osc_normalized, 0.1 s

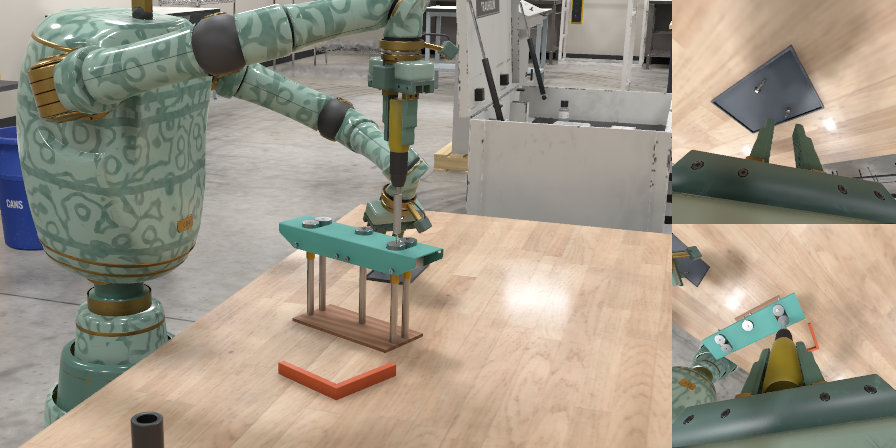R 604 -109 362, 0 0 -100, 82 -58 0, 34. L 475 258 50, -27 30 -91, -73 -68 0, 26. Base. Camera 1033 -1607 635, -32 91 -26, 94 34 1

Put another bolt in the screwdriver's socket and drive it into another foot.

[-0.001, 0.001, -0.007, 0.000, 0.000, 0.000, 0.56, 0.000, 0.000, 0.000, 0.000, 0.000, 0.000, 0.53, 0.000, 0.000, 0.000]
